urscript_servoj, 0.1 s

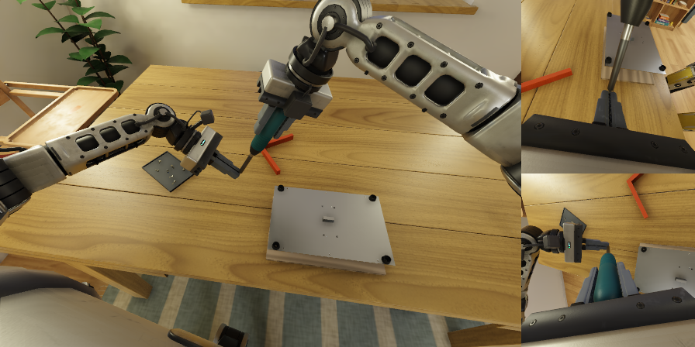R joints 79 5 -71 79 -95 83 47, 450 116 254, -3 42 -91, 41 -82 -39, 31. L joints 35 55 -48 87 -66 65 -80, 443 199 100, 4 -79 -61, -100 -5 1, 2. Torso joints 426. Base. Head 18 50. Camera 114 24 535, 61 20 -77, 31 -95 0
servoj([1.3791, 0.0817, -1.2307, 1.3853, -1.6605, 1.4405, 0.8165]) # right
rq_move(183) # right
servoj([0.6103, 0.9563, -0.8353, 1.5193, -1.1582, 1.1363, -1.3915]) # left
rq_move(251) # left
set_torso([0.426])
set_base([0.000, 0.000, 0.0000])
set_head([0.3120, 0.8727])

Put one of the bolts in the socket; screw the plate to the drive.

servoj([1.3778, 0.0788, -1.2266, 1.3848, -1.6607, 1.4455, 0.9826]) # right
rq_move(207) # right
servoj([0.6096, 0.9568, -0.8341, 1.5189, -1.1567, 1.1368, -1.3932]) # left
rq_move(255) # left
set_base([0.000, 0.000, -0.0003])
set_head([0.3108, 0.8724])
